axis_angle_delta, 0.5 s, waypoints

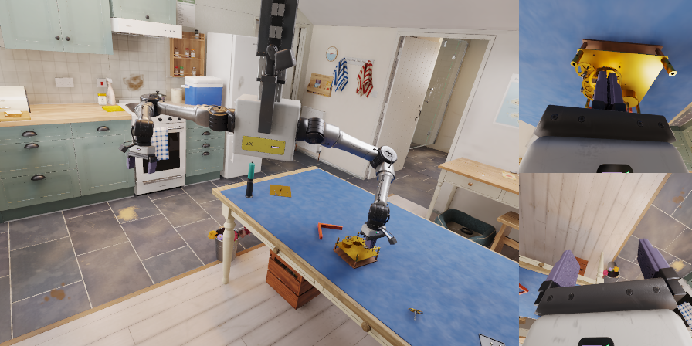R 329 -498 342, 17 -3 -98, -17 -99 0, 94. L 260 552 95, -10 5 -99, 45 -89 -9, 2. Base. Camera 1480 118 884, -92 -8 -39, -13 99 10

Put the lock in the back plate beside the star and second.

right position: 0.0 0.0 0.0
left position: -0.3 0.1 -0.6; gripper: 0.0
